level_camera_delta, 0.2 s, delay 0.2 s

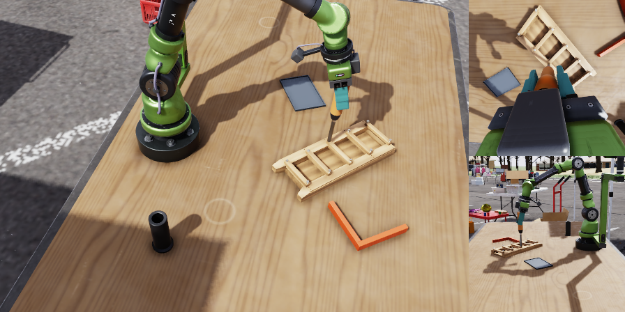R 265 705 828, 25 97 -1, -6 0 -100, 39. Camera 888, 1 74 67, 100 -1 0

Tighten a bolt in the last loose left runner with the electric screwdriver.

R501505501498500502490
